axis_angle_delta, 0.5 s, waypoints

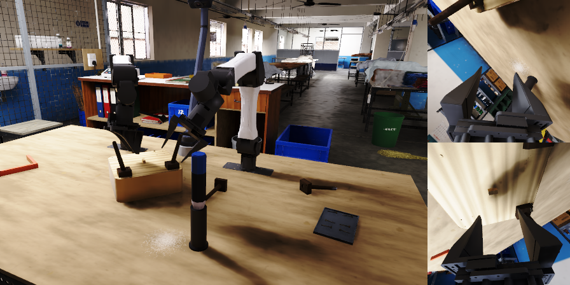R 371 -11 892, 28 2 -96, 56 80 18, 74. L 452 192 939, 58 -37 -72, -23 78 -58, 65. Camera 1135 604 1220, -88 -37 -30, -39 92 2

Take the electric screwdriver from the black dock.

right position: 0.0 0.0 0.0
left position: 1.0 4.3 1.3; rotation: 0.73 -0.68 -0.07 19.4; gripper: 6.2
